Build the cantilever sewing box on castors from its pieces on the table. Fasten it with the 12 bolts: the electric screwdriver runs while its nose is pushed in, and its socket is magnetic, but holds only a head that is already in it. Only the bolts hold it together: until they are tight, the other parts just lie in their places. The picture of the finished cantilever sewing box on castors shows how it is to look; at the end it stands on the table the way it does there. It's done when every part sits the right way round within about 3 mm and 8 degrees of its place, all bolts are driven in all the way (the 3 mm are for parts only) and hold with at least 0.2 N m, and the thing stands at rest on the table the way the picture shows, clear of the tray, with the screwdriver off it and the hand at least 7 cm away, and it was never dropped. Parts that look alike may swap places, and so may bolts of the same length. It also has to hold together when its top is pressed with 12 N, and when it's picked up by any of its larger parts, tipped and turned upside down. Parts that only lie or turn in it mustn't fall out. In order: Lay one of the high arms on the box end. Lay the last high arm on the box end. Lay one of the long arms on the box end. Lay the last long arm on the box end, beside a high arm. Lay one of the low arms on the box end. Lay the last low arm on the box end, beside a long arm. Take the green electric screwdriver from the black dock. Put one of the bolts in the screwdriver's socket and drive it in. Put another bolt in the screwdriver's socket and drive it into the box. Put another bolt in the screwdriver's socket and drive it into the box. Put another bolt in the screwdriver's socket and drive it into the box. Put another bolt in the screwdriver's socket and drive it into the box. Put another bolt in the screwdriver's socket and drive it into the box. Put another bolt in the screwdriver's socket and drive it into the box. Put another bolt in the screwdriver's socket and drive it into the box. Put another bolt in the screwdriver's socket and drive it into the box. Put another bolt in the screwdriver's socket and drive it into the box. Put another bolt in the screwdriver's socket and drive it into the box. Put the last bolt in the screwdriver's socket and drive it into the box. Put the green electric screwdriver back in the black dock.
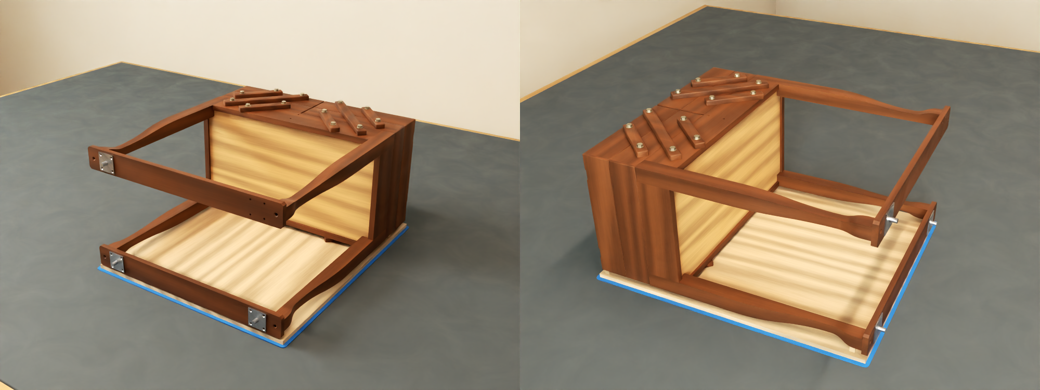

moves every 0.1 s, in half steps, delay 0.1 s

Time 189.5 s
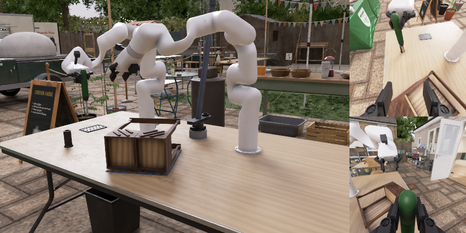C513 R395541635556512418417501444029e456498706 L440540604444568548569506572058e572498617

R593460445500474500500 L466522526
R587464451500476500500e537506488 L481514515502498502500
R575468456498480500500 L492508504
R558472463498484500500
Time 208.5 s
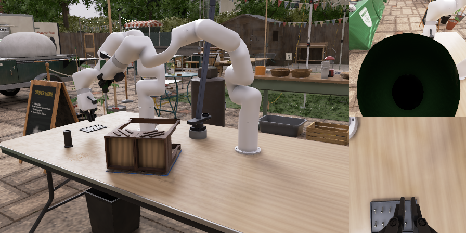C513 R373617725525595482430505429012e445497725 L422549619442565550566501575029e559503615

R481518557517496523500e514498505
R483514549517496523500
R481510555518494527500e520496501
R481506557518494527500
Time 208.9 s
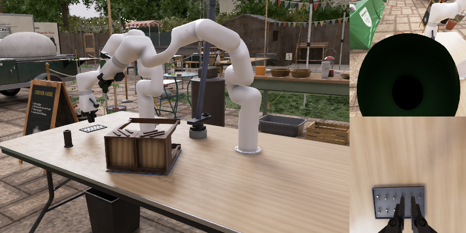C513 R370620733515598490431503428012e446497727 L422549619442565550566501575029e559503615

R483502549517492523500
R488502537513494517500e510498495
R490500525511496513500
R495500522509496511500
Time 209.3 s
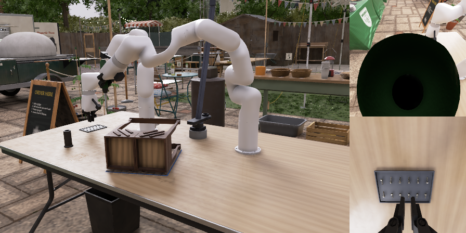C513 R366621743499600502435501424012e449496727 L422549619442565550566501575029e559503615

R495498516506496508500
R497500512504498506500
R498500506504500504500
R500500504502500502500
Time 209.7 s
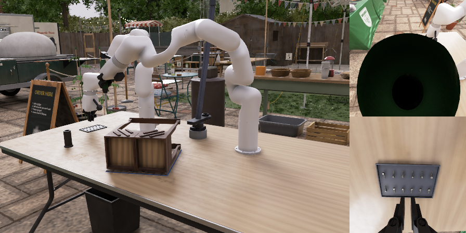C513 R366621746493600506436500423012e450496727 L422549619442565550566501575029e559503615

hold
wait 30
R500502502
R502508508502500502500
R505516518504502504500
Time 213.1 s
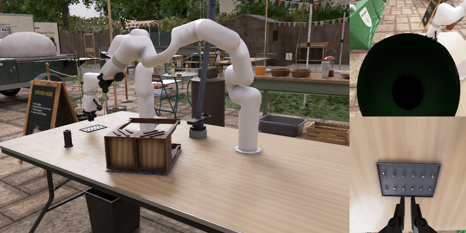C513 R365621747493600506436500423012e450496727 L422549619442565550566501575029e559503615

R510526531506504506500
R512532537506504508500
R512536535506502506500
R505528524506502506500
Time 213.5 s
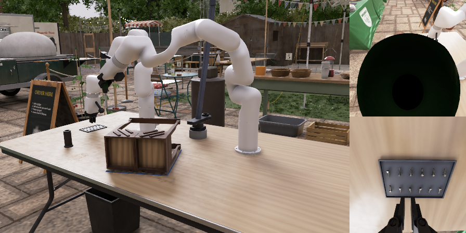C513 R367626752489599510435500424012e447496728 L422549619442565550566501575029e559503615

R505524514
R502518506
R500510500
R500506500
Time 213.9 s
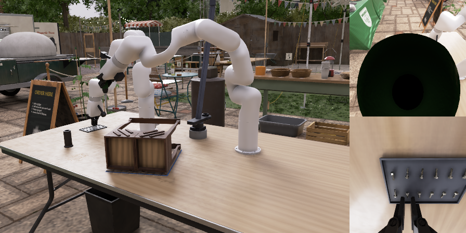C513 R368631755487598512434500425012e442497729 L422549619442565550566501575029e559503615

hold
hold
R500498500500500500496
hold
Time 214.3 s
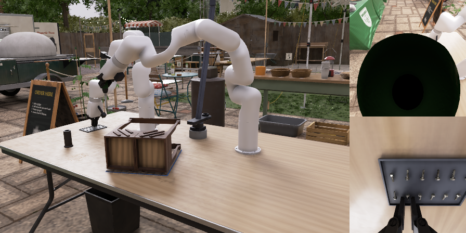C513 R368632755487598512434500425012e441498729 L422549619442565550566501575029e559503615

hold
hold
hold
R502500498
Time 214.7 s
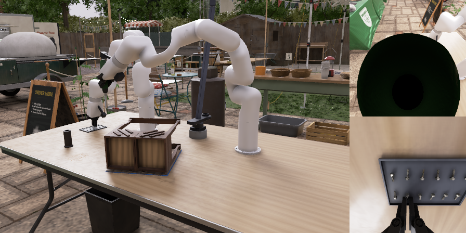C513 R368631755487598512434500425005e441498729 L422549619442565550566501575029e559503615

R506500494
R508502492498500498500
R508502492494500494500
R506504494487500485500
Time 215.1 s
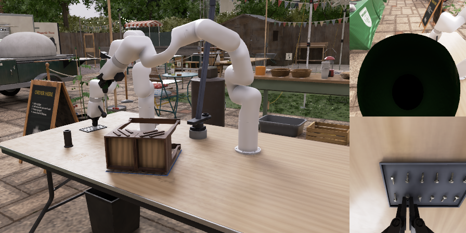C513 R369632754488599511434500425005e442497729 L422549619442565550566501575029e559503615

R504504496483500479500
R500504496485500483500
R500502496
R502502498
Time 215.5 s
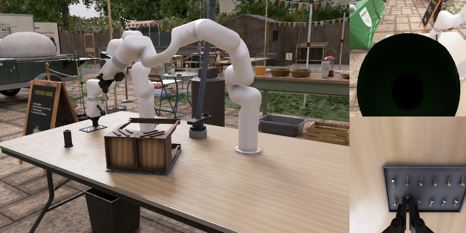C513 R370632754499600502434500425005e439498729 L422549619442565550566501575029e559503615

R504504498500500500495
R504504498
R506498496
R506504496
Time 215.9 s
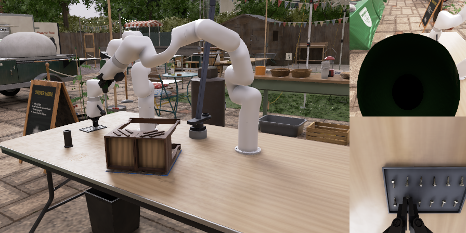C513 R370632753499600501434500425003e439498729 L422549619442565550566501575029e559503615

hold
hold
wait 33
R500502500
R500492500 L504508498
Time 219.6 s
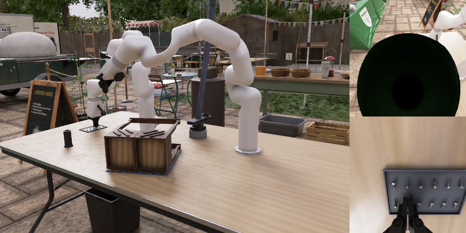C513 R371633753499600501434500425002e440498729 L422549619442565550566501575029e559503615

R500478498 L508518496502500502500
R503460488498500498500 L506528496
R508448472494500492500 L502528498
R517452443489498483500 L500518502
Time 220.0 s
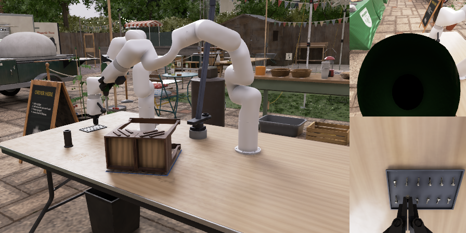C513 R372627751500600501434500425002e444497728 L422553619442564550566501575029e559503615

R527466417483498477500
R534476398480498471500
R534476396478498471500
R534476392476498471500
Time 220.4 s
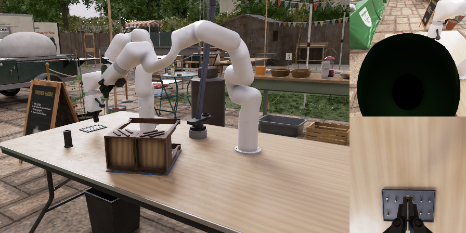C513 R377620734516598489435502424002e451496726 L422555619442564550566501575029e559503614

R536476392476498471500
R537474388476498469500
R536476392476498469500
R537476388474498468500
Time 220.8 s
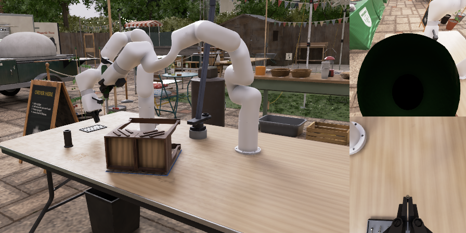C513 R385616712535590475436504423002e450496725 L422555619442564550566501575029e559503614

R537474388474498468500
R535472388476498471500
R535472388476498471500
R535474388476500471500
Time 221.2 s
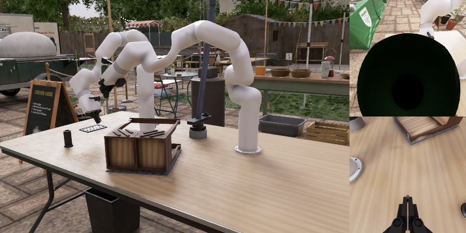C513 R392610690553576462438504421002e445497722 L422555619442564550566501575029e559503614

R536476392476500469500
R534474392474500470500
R534474394474500470500
R534474394476500471500
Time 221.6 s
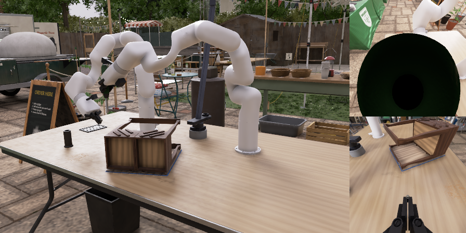C513 R399605667567556451439503421002e437499719 L422555619442564550566501575029e559503615

R534476394476500471500
R532474392476500471500e449524481
R534474392476500471500
R534472394476500473500
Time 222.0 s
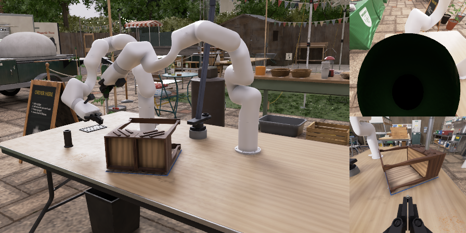C513 R406600645577533445441502419002e427503714 L422555619442564550566501575029e559503615

R538474400477502475500
R543478416483502481500
R548480435491502489500
R541486456496502496500
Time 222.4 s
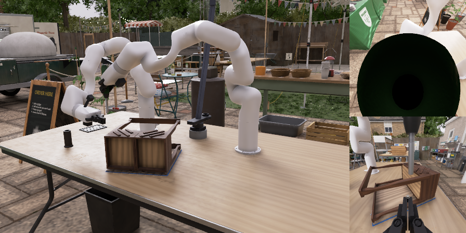C513 R414595626580513442441501419002e420508709 L422555619442564550566501575029e559503615

R532490472
R515498489
hold
R502500500
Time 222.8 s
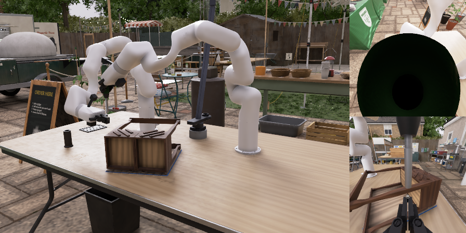C513 R420594621580512441441501420002e422507708 L422555619442564550566501575029e559503614

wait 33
L502502500
L502510500
L502518500
L500520500
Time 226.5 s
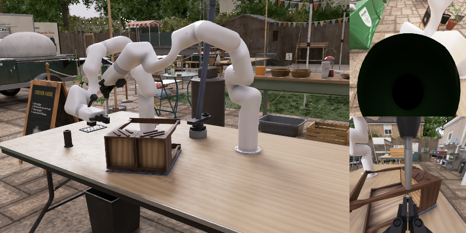C513 R420594621580512441441501420002e422507708 L423556619442564550566501575029e559503615

L500520500
R500498500 L502516500
L502512500
hold
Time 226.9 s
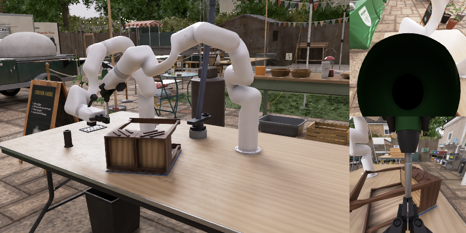C513 R420594621580512441441501420002e422507708 L423560619442564550566501575029e558504614

hold
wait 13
L500504502
L502504502
hold
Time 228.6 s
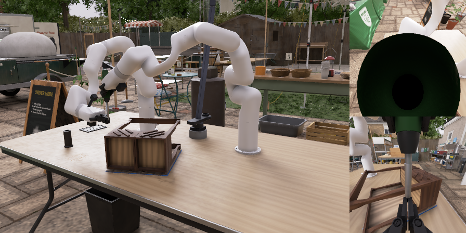C513 R420594621580512441441501420002e422506708 L423560619442564550566501575029e558504614

hold
L502506502
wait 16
L500506500
L500508502
L500512502
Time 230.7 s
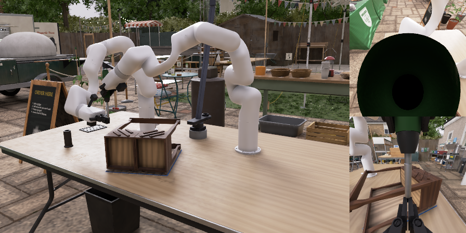C513 R420594621580512441441500420002e423506708 L423560619441564550566501575029e559503614

L500516502
L500518502
hold
L500514502
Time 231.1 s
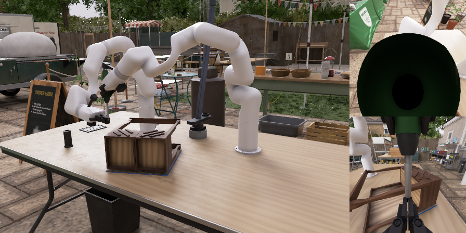C513 R420594621580512441440501420002e422506708 L423561619441564550566501575029e558504614

L500506502
L498498502
L498496502
hold
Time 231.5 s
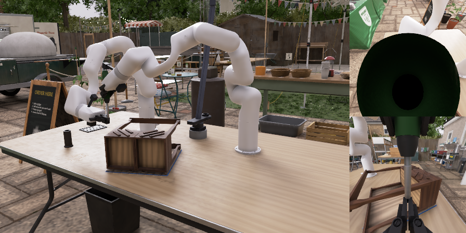C513 R420594621580512441440501420002e422506708 L423561619442564550566501575029e558504614

hold
L500502502
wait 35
R500500498500500500514
R500500498500500500507
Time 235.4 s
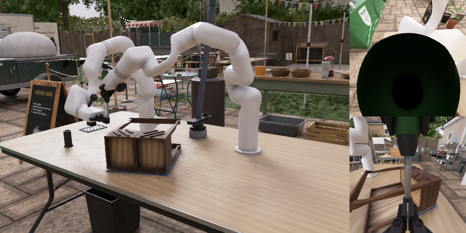C513 R420594621580512441441501420002e422506708 L423560619442564550566501575029e558504614

hold
hold
hold
hold
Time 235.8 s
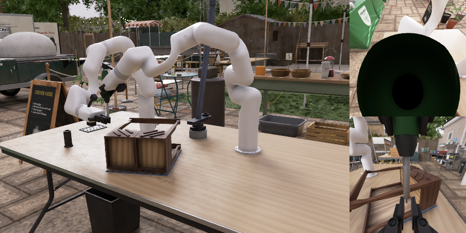C513 R420594621580512441441500420013e422507708 L423561619442564550566501575029e558504614

R496498504 L500494500
R487500509 L500480500
R473502520500500500503 L504470496
R456504537502500502500 L519466487
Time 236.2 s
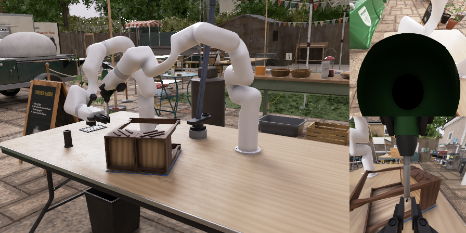C513 R419593622580512441441500419013e422507708 L423559619442564550566501575029e558504614

R445506557508500508500 L538474472498498500500
R441512577515500517495 L561486457500496500500
R445516589521500523500 L579494451500496500500
R450520597526500528500 L589500443500494500500
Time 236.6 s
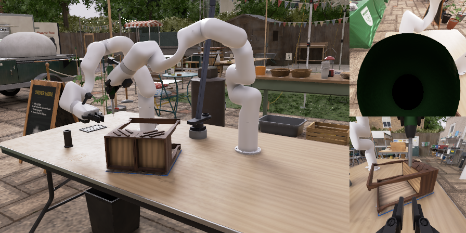C513 R407595635578523442440501420016e422506711 L432555613441564549564501576029e565501616

R454522599528500530500 L594498441500496500500
R454522599528500532500 L596500439500496500500
R454524597528500532500 L594500441500496500500
R452522599528500534500 L595500443500496498500
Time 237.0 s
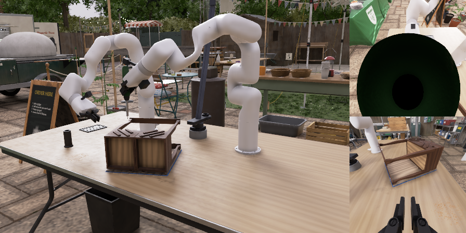C513 R398599656570549448439504421012e430501716 L451555601439564546562502579029e579497621

R454522601528500532500 L596500441500494498500
R454522601528502532500 L598500440
R454522599528502532500 L595500443502496500500
R454522599528500534500 L593500443502496500500
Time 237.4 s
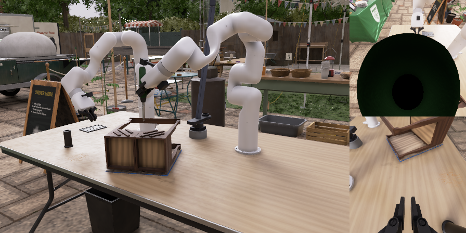C513 R388604677556572459437505423012e439498720 L471556590437564544559502581029e590495626

R454520601530500534500 L585504447500494500500
R454520597528502532500 L562514462
R454522601528502534500 L542526474
R452520601528502534500 L521530487
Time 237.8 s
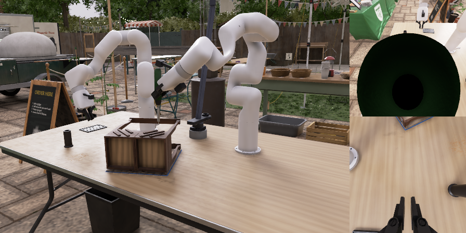C513 R378608697538589474435505424012e446496722 L486557580435564542556502583029e596496631

R454520601528502534500 L508526494
R452520599528502534500
R454522601528502534500
R452520597526502534500 L500498500
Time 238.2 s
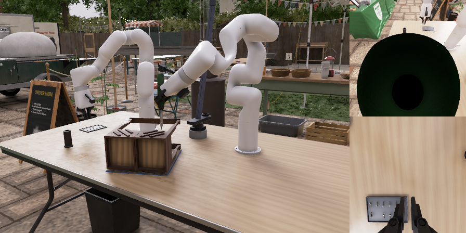C513 R368611718516598491433504426012e451496724 L488562579436564542556502583029e596496630

R452522597526504534500
R457522588524502531500
R466532572520502527500
R477546551513502519500
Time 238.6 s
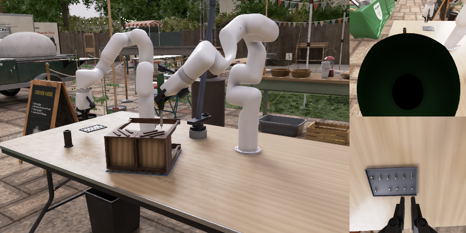C513 R359615738494599508431502428012e450496725 L488562579436564542556502583029e596496630

R489554523507500510500
R497546512
R500530502
hold
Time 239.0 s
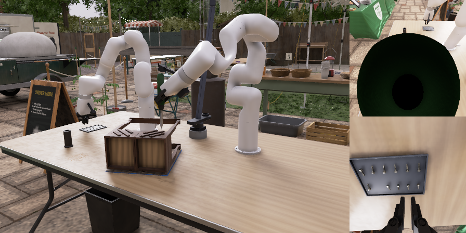C513 R357625743488598513430501429012e442497726 L488562579436564542556502583029e596496630

R500504498
hold
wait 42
L502502500
L502506500
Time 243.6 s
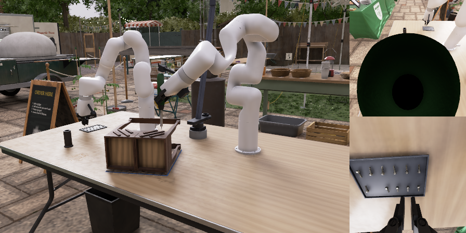C513 R357626743487598513430500429012e440498726 L488562579436564542556502583029e596496630

L502510500
L500508498
L500510500
L500510500
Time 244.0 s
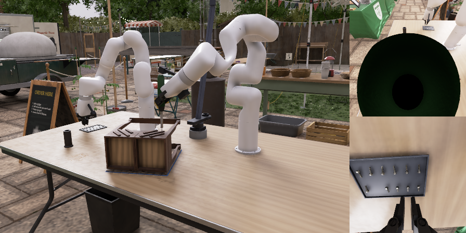C513 R357626743487598513430500429012e440498726 L489564579436564542556502583029e596496630

L500510500
L500508500
L502510500
L502510502
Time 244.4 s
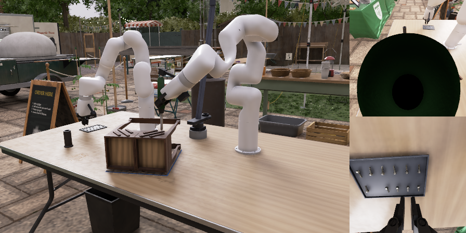C513 R357626743487598513430500429012e440498726 L488565579436564542556502583029e595496629

L502514502
L502514502
hold
hold
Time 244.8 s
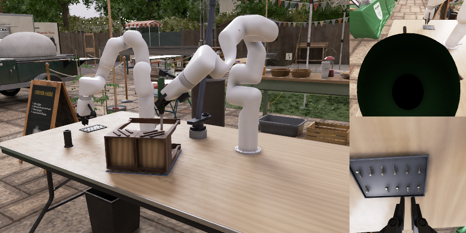C513 R357626743487598513430500429012e440498726 L489566579435564542556502583029e595496629

L500512502
L500514502
L500514502500500498500
hold
